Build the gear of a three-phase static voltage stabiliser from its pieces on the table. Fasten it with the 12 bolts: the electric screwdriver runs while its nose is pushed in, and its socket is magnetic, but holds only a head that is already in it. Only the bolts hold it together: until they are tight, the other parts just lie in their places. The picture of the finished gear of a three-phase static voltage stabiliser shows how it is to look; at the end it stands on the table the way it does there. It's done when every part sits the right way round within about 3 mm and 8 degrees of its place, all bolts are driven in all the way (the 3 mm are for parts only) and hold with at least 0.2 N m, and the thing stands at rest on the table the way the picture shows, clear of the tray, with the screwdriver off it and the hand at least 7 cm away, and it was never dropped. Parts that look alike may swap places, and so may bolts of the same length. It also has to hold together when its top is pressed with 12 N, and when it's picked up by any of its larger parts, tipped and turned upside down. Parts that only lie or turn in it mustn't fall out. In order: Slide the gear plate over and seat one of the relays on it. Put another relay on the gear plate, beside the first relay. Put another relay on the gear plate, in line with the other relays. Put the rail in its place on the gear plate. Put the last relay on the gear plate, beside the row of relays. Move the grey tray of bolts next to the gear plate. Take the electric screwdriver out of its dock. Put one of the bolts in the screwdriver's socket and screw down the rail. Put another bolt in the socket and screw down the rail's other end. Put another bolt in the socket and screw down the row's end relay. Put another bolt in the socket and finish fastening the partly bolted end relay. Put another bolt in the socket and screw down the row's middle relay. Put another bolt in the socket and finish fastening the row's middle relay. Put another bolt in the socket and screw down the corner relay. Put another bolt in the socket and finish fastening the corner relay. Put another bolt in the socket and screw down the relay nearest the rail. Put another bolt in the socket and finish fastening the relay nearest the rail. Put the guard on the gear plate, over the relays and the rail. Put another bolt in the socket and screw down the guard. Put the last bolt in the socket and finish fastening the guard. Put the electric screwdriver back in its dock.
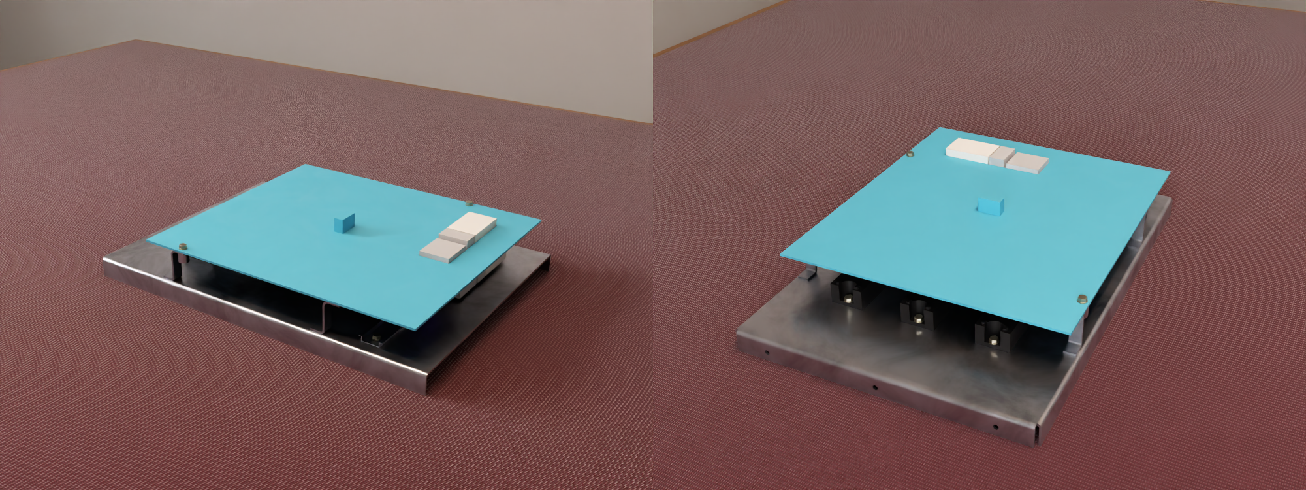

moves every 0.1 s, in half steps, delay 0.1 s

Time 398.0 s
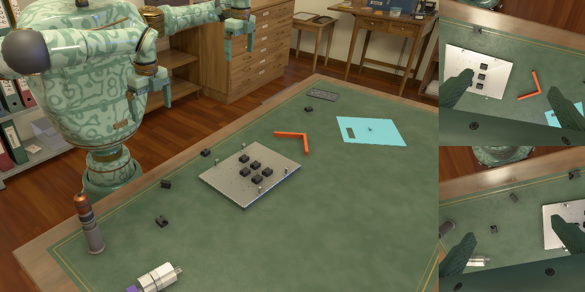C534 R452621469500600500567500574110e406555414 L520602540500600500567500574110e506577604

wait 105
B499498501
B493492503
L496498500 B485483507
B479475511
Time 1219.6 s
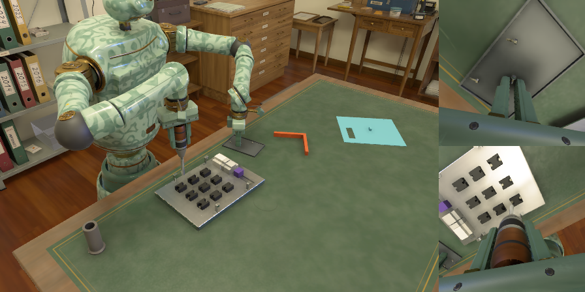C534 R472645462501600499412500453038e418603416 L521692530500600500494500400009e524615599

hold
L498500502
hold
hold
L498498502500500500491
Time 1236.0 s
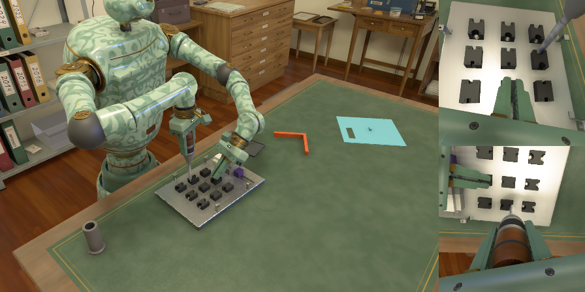C534 R477655467501600500455500411038e424604418 L497683468444574463445500584005e510628557

R500504502
R500504500
R500506500
R500506500
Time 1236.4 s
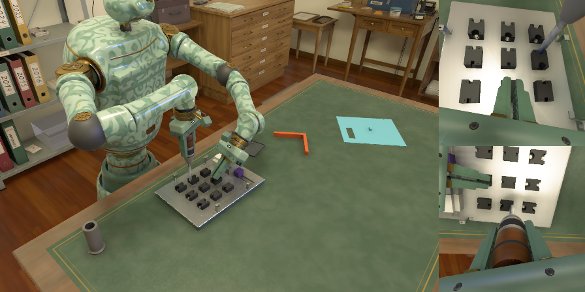C534 R477656467501600500455500411038e424605418 L497683468444574463445500584005e510628557

R500506500
R500504500
R500498500 L500500500500500500500
hold
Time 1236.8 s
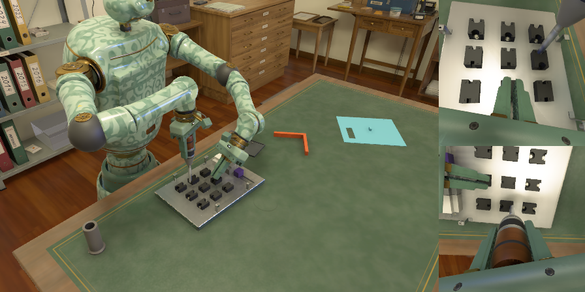C534 R477657467501600500455500411038e424605418 L497683468443574463445500584005e510628557

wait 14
R500502500
R500504500
R500506500
hold
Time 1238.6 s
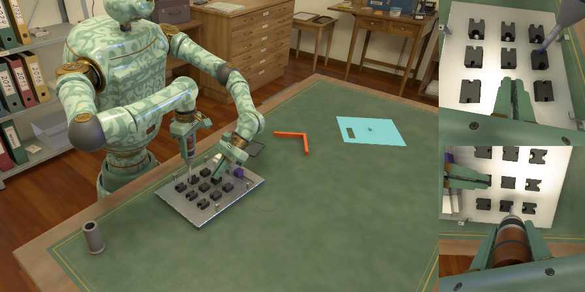C534 R477657467501600500455500411038e424606418 L497683468444574463445500584005e510628557

hold
R500504500
R500506500
hold
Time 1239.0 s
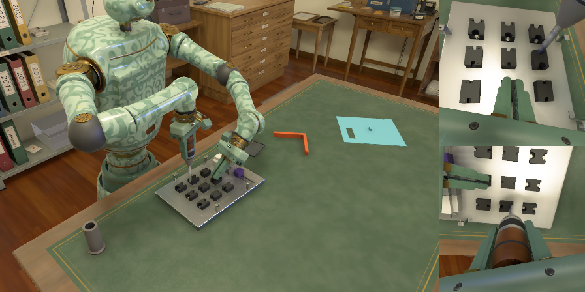C534 R477658467500600500455500411038e424606418 L497683468444574463445500584005e510628557

hold
hold
R500506500
hold
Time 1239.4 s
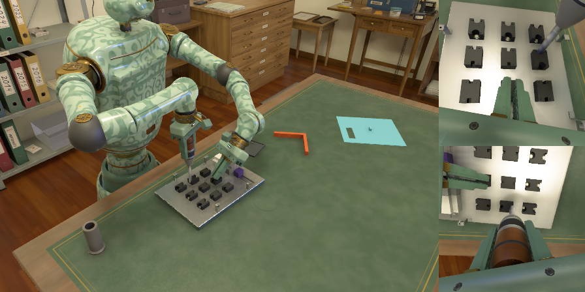C534 R477658467500600500455500411038e424606418 L497683468444574463445500584005e510628557

hold
hold
hold
hold
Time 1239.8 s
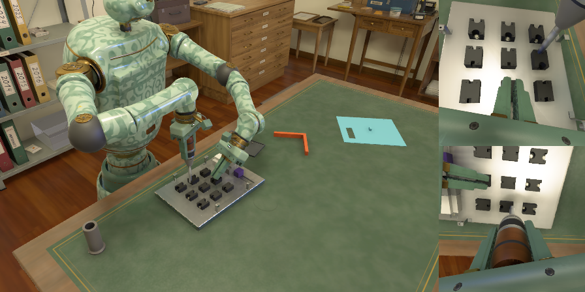C534 R477658467500600500455500411038e424606418 L497683468444574463445500584005e510628557

hold
hold
hold
hold
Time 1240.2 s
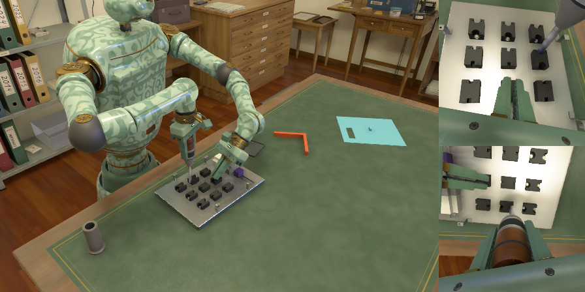C534 R477658467500600500455500411038e424606418 L497683468444574463445500584005e510628557

R500504500
L500502500
R500506500 L500506500
L500508500
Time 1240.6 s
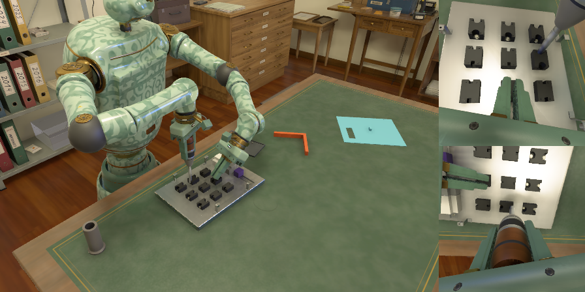C534 R477658467501600500455500411038e424606418 L497683468443574463445500584006e510628557

hold
R500506500 L498510500
hold
hold
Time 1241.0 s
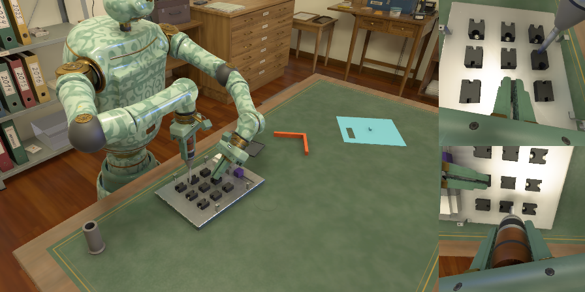C534 R477659467501600499455500411038e424606418 L497683468443573462445500584006e510628557

R500506500
hold
hold
R500506500
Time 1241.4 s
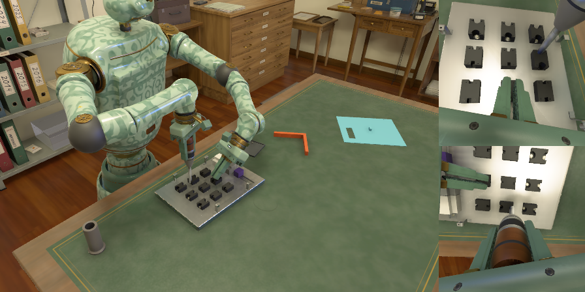C534 R477659467501600499455500411038e424606418 L497683468443573462445500584006e510628557

hold
hold
hold
R500506500
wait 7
R500500500
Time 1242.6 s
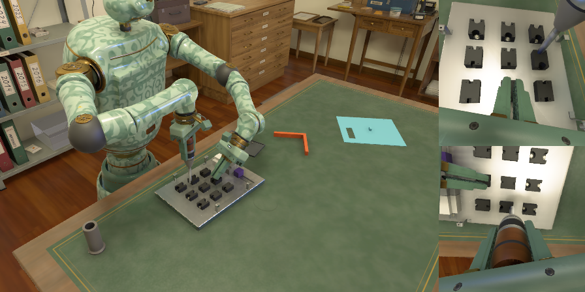C534 R477659467501600499455500411038e424607418 L497683468443573462445500584006e510628557

R500492500
R500480500
R500460500
R500446500
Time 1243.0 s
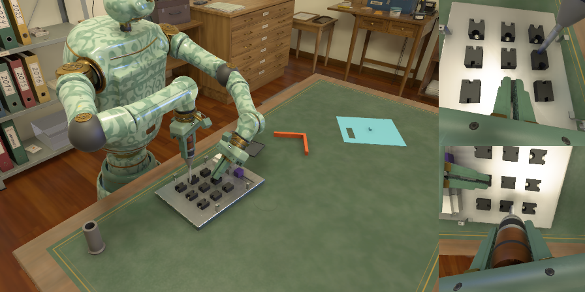C534 R477654467501600500455500411038e424604418 L497683468443573463445500584006e510628557

R502444498
R502454498 L500502502
R500470498 L504492504
R500482500 L509474511500500498500
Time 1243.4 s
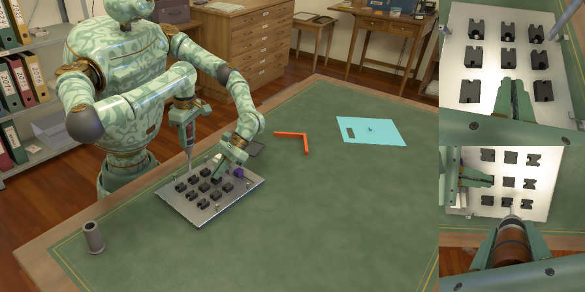C534 R477645467501600500455500411038e424599418 L497682468443574463445500584006e511627558

L515456517498504496504
L517456537497514488504
L515470563494528475495
L516484580491542465500
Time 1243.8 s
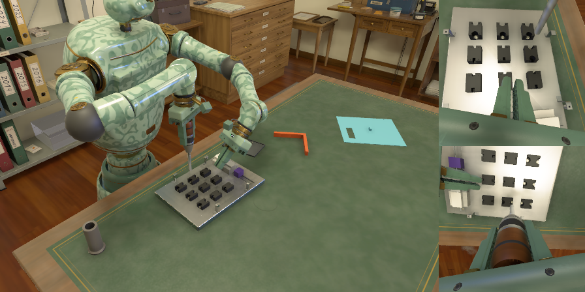C534 R477644467501600500455500411038e424598418 L501674477448578467455508589004e517621566

L515492587489550461500
L515498591491554459500
L515504593493558459500
L516506596495560461500
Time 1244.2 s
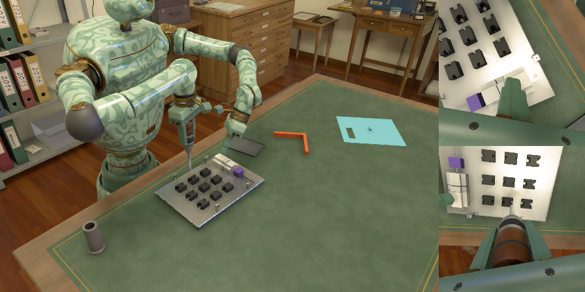C534 R477644467501600500455500411038e424598418 L505674496463590478498523597000e523612580

L516506598499560462500
L516510598503562464500
L514516595505562466500
L515520591509562469500
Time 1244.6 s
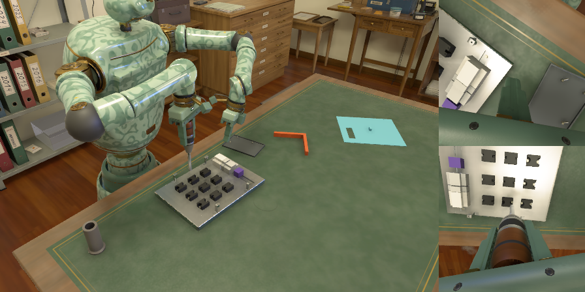C534 R477644467501600500455500411038e424598418 L509676517482598490547518586000e525604593

L517524590510562471500
L514530573510550477500
L508538549507534485500
L504538526505518490500
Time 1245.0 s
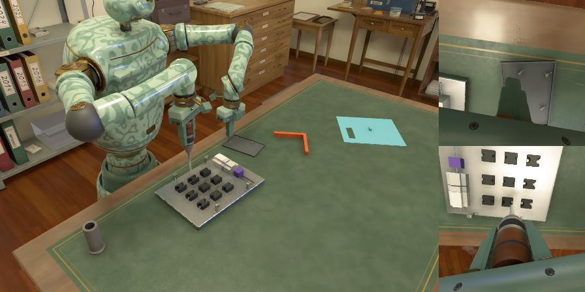C534 R477644467501600500455500411038e424598418 L512683533497600499577503563000e525600599

L499530512502506496500
L498516504
hold
hold
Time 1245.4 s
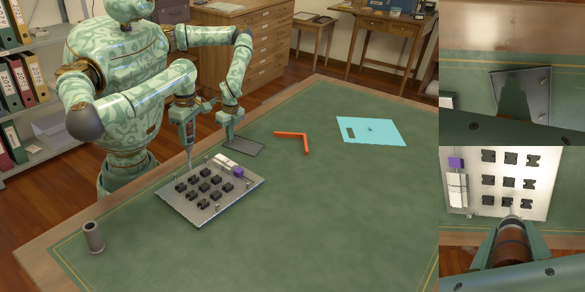C534 R477644467501600500455500411038e424598418 L512687534499600500579501561000e525602599

L498500500
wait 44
L500502502
L500506502
L498510500
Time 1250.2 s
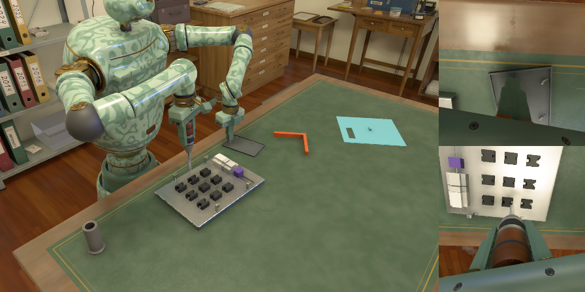C534 R477644467501600500455500411038e424598418 L512688534499600500579501561000e525602598

L496510500
L498506500
hold
hold
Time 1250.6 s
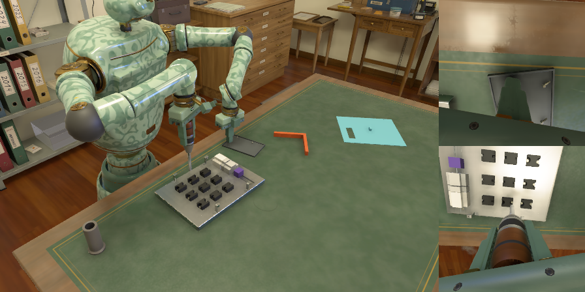C534 R477644467501600500455500411038e424598418 L512690534499600500579501561000e525604598

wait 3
L498500502
L498502502
hold
L500504500
hold
L500502502
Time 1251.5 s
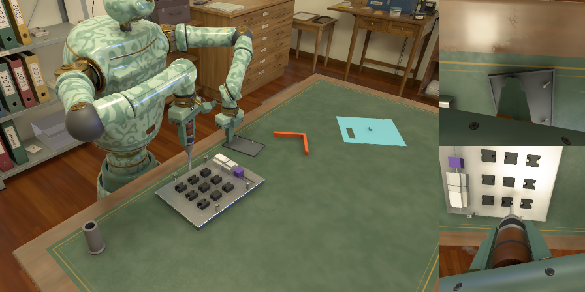C534 R477644467501600500455500411038e424598418 L512690534499600500579501561000e525604598

L500502500
L502502496
L505502492
L507502491
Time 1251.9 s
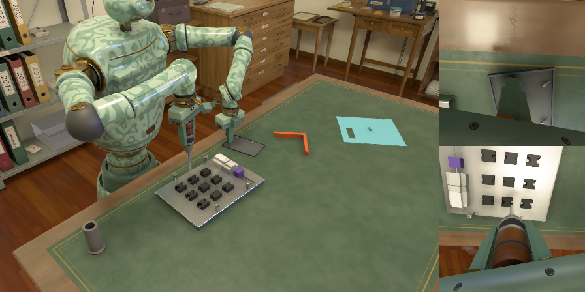C534 R477644467501600500455500411038e424598418 L512690533499600500579501561000e525604597

L511502487
L511502485
L511502487
L509502489
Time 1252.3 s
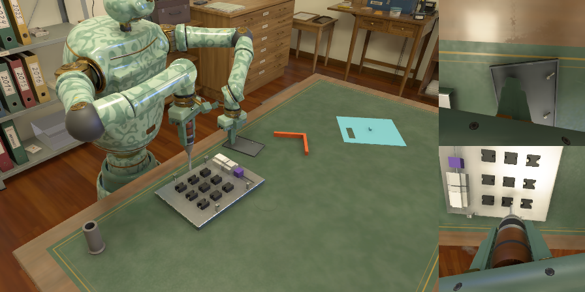C534 R477644467501600500455500411038e424598418 L515690530499600500579501561000e525604595

L507502493
L504502494
hold
hold
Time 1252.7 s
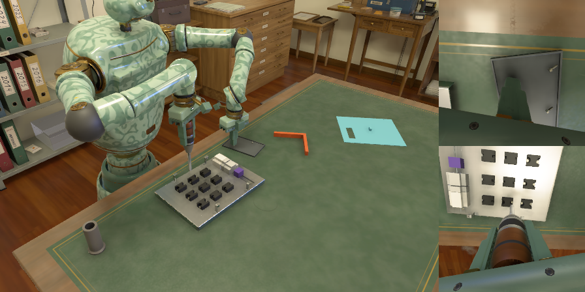C534 R477644467501600500455500411038e424598418 L516690529499600500579501561000e525604593

hold
hold
Le500492494
L500502500500500500514
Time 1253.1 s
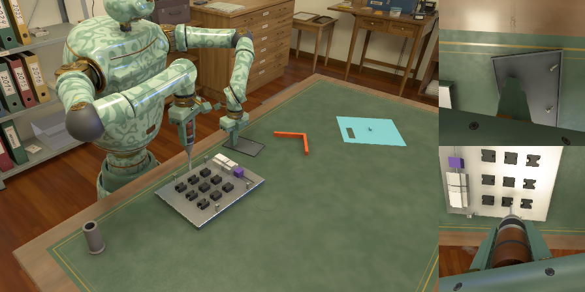C534 R477644467501600500455500411038e424598418 L516690529499600500579501561000e525603593

L500494500500500500509
L500484502500500500514
L500466502
L500452500500500500511
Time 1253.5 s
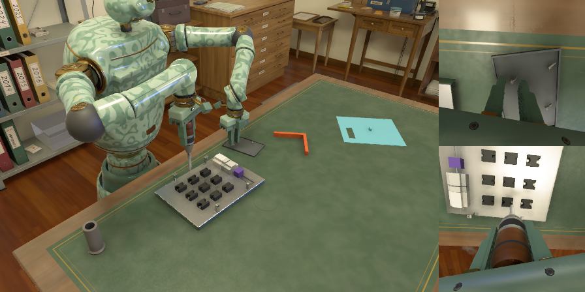C534 R478644467501600500455500411038e424598418 L516686529499600500579501561023e525600594

L498456500
L498468500
L498482500
L500492500
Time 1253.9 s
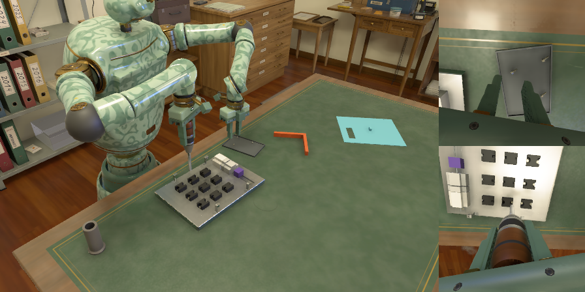C534 R477644467501600500455500411038e424598418 L516679528499600500579501561030e525596595

hold
hold
hold
hold
hold
hold
L498498500
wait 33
L498490502
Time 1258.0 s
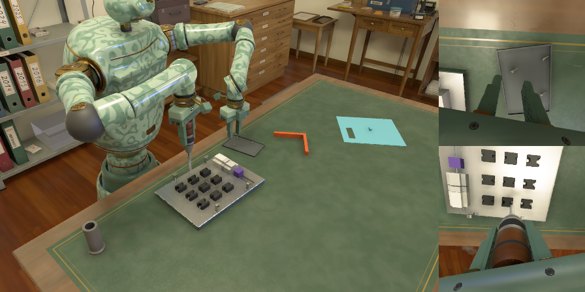C534 R477644467501600500455500411038e424598418 L516679528499600500579501561030e525596594

L498478502500500500503
L500462502500498500500
L500450504500492500492
L500460504500476500500
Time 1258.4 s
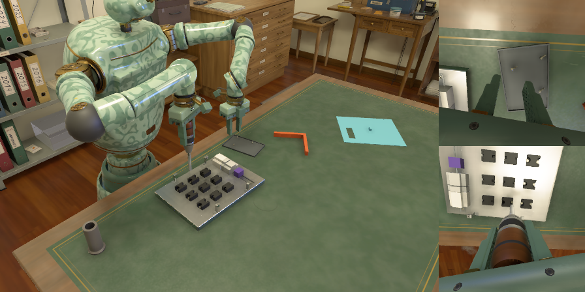C534 R477644467501600500455500411038e424598418 L516673529499600500578501562033e524592596

L502476502500458500485
L502490502500444500500
L500498504500436500494
L498502504500434500500
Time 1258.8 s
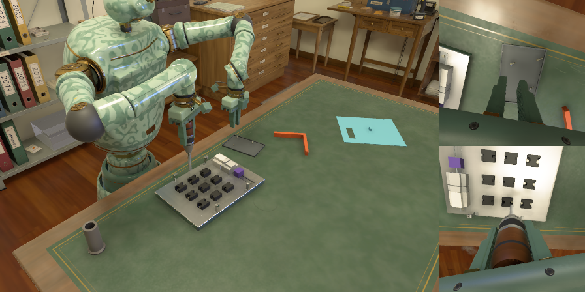C534 R477644467501600500455500411038e424598418 L517668529499600500552501586011e524592598

L498504504500434500500
L500506504500432500500
L500506504500432500500
L500508504500432500500
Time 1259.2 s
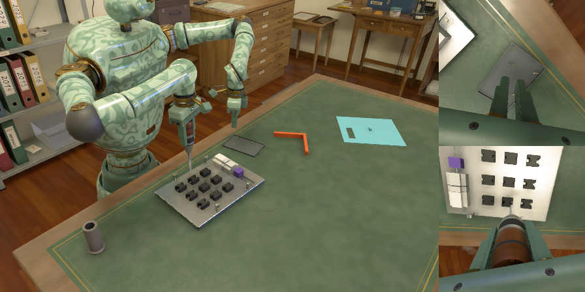C534 R477644467501600500455500411038e424598418 L517669530499600500503500600011e525595599

L500510504500432500503
L500512504500432500500
L500514504500432500495
L498518504500432500500
